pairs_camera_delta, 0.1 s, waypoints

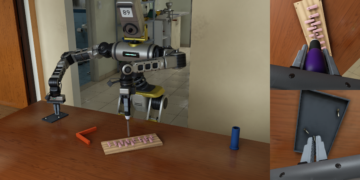R -509 148 2047, 2 94 33, -99 -3 14, 6. L -39 89 1596, 3 94 33, 20 -33 92, 34. Base. Camera 829, -2 -94 -33

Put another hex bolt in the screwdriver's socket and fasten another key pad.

R: position x=-2 y=+2 z=+3 rotation rx=+0.4 ry=+15.2 rz=+5.2 grip=+1 | L: position x=+0 y=-1 z=+0 rotation rx=+0.0 ry=-0.5 rz=+0.0 grip=-10 | base forward=-1 left=+0 turn_left=+0.0
